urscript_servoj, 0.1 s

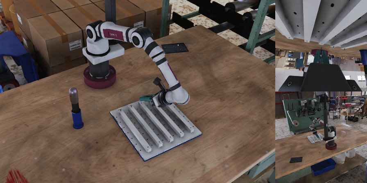R joints -11 68 66 -45 127 -46, 308 60 66, -81 -15 -57, 20 -98 -1, 6. Camera 1101 -553 968, -61 45 -65, 57 82 3
servoj([-0.1907, 1.1826, 1.1493, -0.7850, 2.2152, -0.8002])
rq_move(235)

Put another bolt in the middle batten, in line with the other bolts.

servoj([-0.1921, 1.1931, 1.1452, -0.7759, 2.1961, -0.7862])
rq_move(255)
